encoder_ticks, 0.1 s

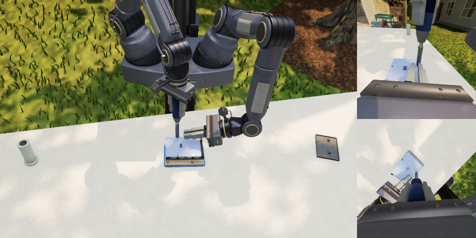R joints -46 45 -20 96 -4 51 70, 428 14 183, 0 1 -100, -60 -80 0, 32. L joints 8 64 -12 100 70 69 15, 435 51 77, -1 -96 -28, -100 1 0, 7. Torso joints 527. Base. Camera 1233 56 920, -72 -3 -69, -5 100 0
1521,2557,1821,3145,2005,2628,2849,32,2143,2776,1911,3183,2850,2831,2215,7,527,0,0,2048

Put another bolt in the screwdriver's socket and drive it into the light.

1522,2564,1821,3146,2005,2622,2849,0,2143,2776,1911,3182,2850,2831,2215,9,527,0,0,2048
